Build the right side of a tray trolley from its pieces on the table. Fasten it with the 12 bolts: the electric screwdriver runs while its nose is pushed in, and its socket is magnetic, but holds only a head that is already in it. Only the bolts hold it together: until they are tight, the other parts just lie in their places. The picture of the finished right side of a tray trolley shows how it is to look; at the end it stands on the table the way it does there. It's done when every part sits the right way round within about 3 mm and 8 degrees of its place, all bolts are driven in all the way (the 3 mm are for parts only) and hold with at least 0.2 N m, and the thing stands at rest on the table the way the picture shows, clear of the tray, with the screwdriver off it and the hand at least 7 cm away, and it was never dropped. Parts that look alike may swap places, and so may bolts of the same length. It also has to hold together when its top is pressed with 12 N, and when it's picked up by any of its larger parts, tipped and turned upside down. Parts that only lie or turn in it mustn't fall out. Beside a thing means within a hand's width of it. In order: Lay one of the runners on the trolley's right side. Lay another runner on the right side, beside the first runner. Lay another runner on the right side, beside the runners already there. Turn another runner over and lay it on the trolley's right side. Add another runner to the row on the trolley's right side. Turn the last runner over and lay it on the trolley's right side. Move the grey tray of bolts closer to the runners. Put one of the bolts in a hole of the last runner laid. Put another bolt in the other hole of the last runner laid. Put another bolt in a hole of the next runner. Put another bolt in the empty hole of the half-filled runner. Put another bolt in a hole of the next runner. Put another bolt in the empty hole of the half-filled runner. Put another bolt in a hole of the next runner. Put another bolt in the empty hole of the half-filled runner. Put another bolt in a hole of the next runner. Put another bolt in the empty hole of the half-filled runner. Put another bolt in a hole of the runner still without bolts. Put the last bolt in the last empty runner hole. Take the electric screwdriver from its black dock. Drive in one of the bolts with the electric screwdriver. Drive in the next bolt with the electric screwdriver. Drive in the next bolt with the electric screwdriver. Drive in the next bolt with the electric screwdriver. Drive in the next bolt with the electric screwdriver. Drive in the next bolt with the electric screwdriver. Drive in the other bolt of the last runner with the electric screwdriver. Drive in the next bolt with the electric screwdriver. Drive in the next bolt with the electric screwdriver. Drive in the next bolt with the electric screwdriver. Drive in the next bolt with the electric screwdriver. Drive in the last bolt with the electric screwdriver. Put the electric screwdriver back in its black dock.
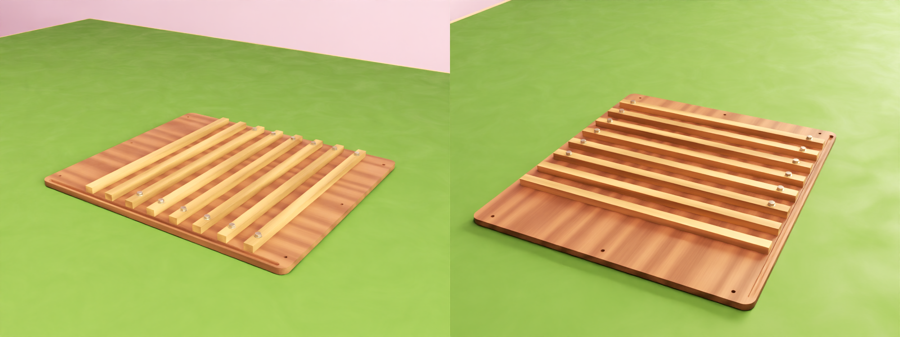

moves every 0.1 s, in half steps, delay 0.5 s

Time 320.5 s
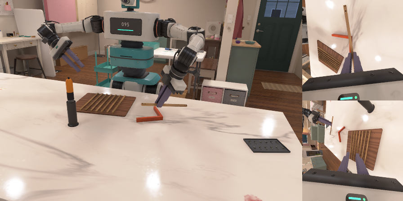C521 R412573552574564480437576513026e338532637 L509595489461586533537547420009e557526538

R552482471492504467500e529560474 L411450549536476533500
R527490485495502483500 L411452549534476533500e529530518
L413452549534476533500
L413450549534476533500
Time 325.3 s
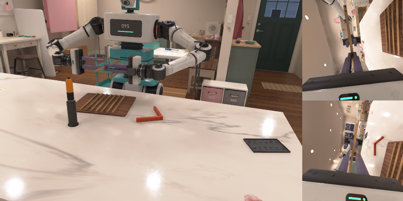C521 R444562535595500470500600500026e348558625 L447563524405500531500600500009e569545548

hold
hold
R500500500500500500474
hold
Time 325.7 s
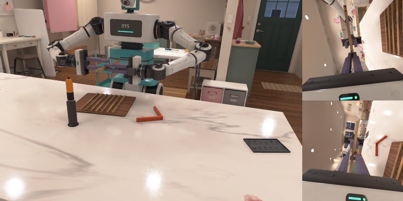C521 R450562534596499471500600499026e351560620 L447563524405500531500600500009e569545548

hold
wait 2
L500500500501500502500
hold
hold
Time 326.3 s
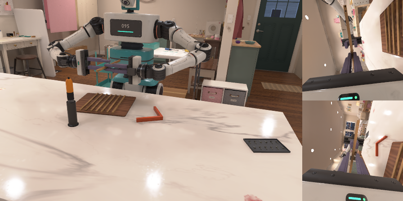C521 R451563534596500471500600500015e352560619 L447563524405500531500600500009e569545548

hold
hold
hold
hold
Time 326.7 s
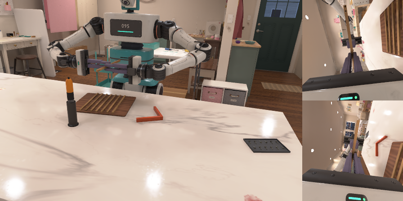C521 R451563534596500471500600500009e351560619 L447563524405500531500600500009e569545548

hold
hold
L500500500500500500517
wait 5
L513500496
L538500488
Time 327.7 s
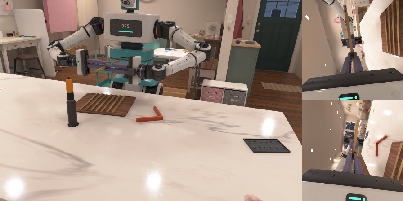C521 R451562534596500471500600500009e351560619 L447563524405500531500600500026e569545548

R489504504501500504500 L563502488490508495503
R466512513503500510500 L578512496475520487500
R455528518505498523500 L581520504462530481500
R461548521510496543500 L574524508457536478495
R465558522513494555500 L568526510454538475500
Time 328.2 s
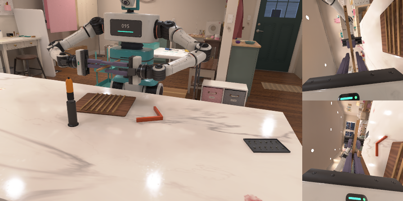C521 R451563534596499471500600500009e351560619 L448563524405500531500600500026e570545548

R462562520514496556500 L568528510452538475500
R460562519514496556500 L570526509452538475506
R456558520512496557500 L571524507454538475500
R455556523512494559500 L573522504454538475500
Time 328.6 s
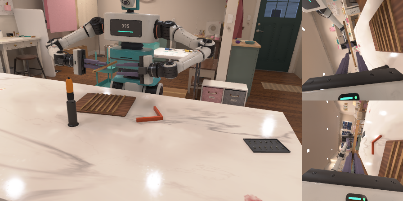C521 R445566536595509471491600502009e348555623 L464565522410514541507598483029e574539549

R454556521514496558500 L575522504454538475500
R455554518514496558500 L574522502454538475500
R456554520514496556500e520454452 L573522500454538475500
R454554521512496557500 L571522498454538475500
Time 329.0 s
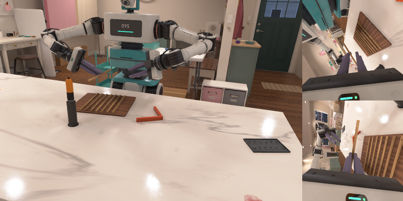C521 R436581541581554478447584511009e343537620 L481571524432550554514581443024e573530547

R450552520512496557500 L571520498454538475500
R451554518513496555500 L571518498454536475500
R457560516512496551500 L572516496454536475500
R470564512508498537500 L568514495457534478500
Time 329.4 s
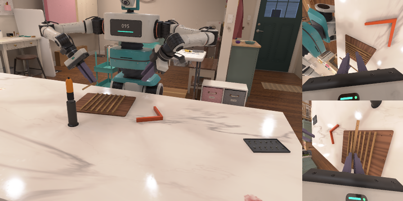C521 R427591545555582486419557515009e344529614 L496575525455575548508557418025e576525549

R485562507 L557510494462530481500
R497548503501500504500 L536506495474522485500
R500526500 L514502498
R500510500
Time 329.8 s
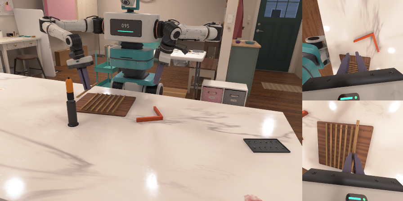C521 R415605550512599497402512516009e353522599 L513580524485596523487521403025e584520556

R500504500
L500500500500500500500
L500500500
hold
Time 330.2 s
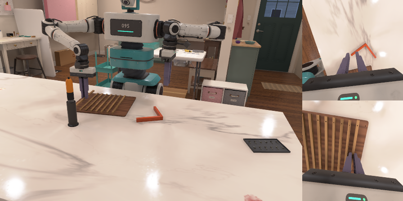C521 R412616551500600500401500516009e356525596 L523582523499600501470500405025e588520561

hold
hold
hold
hold
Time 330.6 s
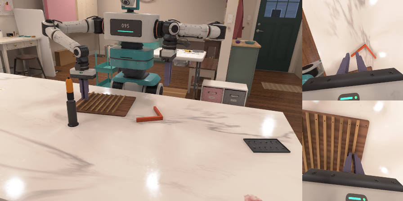C521 R412618551500600500401500516009e356526595 L524582523500600500469500405025e588520561

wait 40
R498502501501500502500
R498504501
R500506500
R500506500
R501506502
R500506500
R500504500
hold
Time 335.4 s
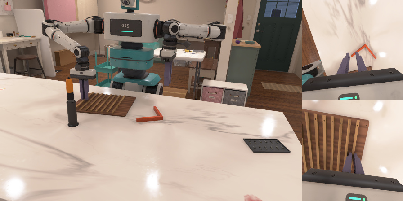C521 R412618551499600501401499516009e357526595 L524582523500600500469500405025e589520561

hold
hold
hold
hold
